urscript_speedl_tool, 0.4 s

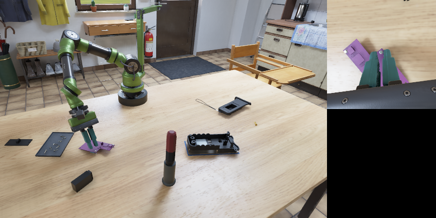R -261 541 617, 33 89 -33, -78 6 -62, 11. Camera 584, 2 52 86, 100 -3 0

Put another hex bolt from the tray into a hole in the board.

speedl(in_tool([-0.047, 0.031, -0.059, -0.28, -0.48, -0.61]), a=5)
rq_move(214)
